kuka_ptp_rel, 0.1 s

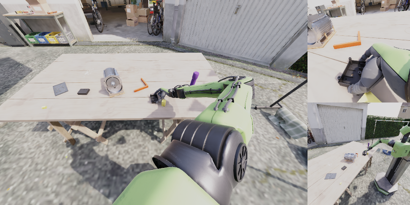R joints -37 79 91 3 132, 447 -471 20, 40 55 -74, 81 -59 0, 49, tips 16 6 124, 15 94 126, 6 44 64, -10 43 56. Torso joints 614. Base. Head -48 50. Camera 101 -57 605, 43 -48 -76, -74 -67 0

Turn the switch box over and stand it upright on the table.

PTP_REL {A1 -0.03, A2 0.04, A3 0.05, A4 -0.05, A5 0.02}
GRIP(34.1)
